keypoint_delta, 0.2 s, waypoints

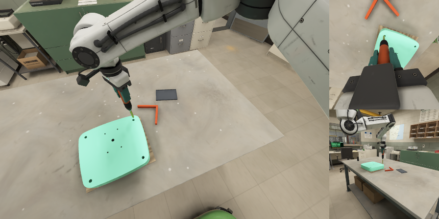R -167 350 301, -1 100 -1, 77 0 -64, 30. Base. Head -20 56. Camera 1364, 0 83 56, 100 0 0

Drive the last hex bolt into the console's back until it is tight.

R501499500520500479476500516 B500500500 E503500
